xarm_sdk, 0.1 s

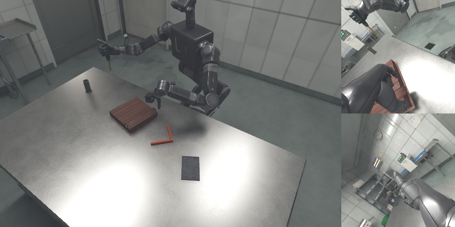R 600 -253 319, 96 27 4, 26 -96 6, 0, tips 66 94 79, 22 47 74, 5 40 71, -12 38 69, -29 44 72. L 453 177 84, 0 0 -100, -14 99 0, 48, tips 16 -3 124, 15 -89 125, 6 -44 74, -10 -40 66, -21 -39 59. Base. Camera 1043 1159 1059, -43 -59 -68, -81 59 1
right.set_servo_cartesian([600.0, -253.0, 318.7, 56.2, -85.6, 139.2])
right.set_gripper_position(0)
right.move_thumb(66.0, 94.5, 79.3)
right.move_index(21.9, 47.2, 74.4)
right.move_middle(5.0, 40.5, 71.2)
right.move_ring(-11.9, 37.6, 68.7)
right.move_little(-28.9, 44.3, 72.2)
left.set_servo_cartesian([453.2, 177.2, 83.9, 179.7, 0.1, -172.1])
left.set_gripper_position(426)
left.move_thumb(15.6, -3.1, 124.4)
left.move_index(15.1, -88.7, 125.3)
left.move_middle(6.5, -43.9, 74.2)
left.move_ring(-9.7, -40.4, 65.8)
left.move_little(-21.0, -39.0, 59.4)
base.move(0.0, 0.0, 0.0)

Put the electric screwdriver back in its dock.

right.set_servo_cartesian([599.9, -253.0, 319.1, 59.1, -85.7, 136.3])
right.move_thumb(64.6, 95.3, 79.3)
right.move_index(22.0, 46.8, 71.9)
right.move_middle(5.1, 43.1, 67.4)
right.move_ring(-12.1, 39.1, 64.5)
right.move_little(-28.9, 44.8, 71.7)
left.set_servo_cartesian([455.5, 176.3, 69.9, 179.9, 0.2, -172.4])
left.set_gripper_position(302)
left.move_thumb(15.1, -12.4, 124.2)
left.move_index(15.1, -81.2, 125.4)
left.move_middle(6.4, -43.8, 73.8)
left.move_ring(-9.7, -40.5, 65.9)
left.move_little(-21.3, -38.9, 59.1)
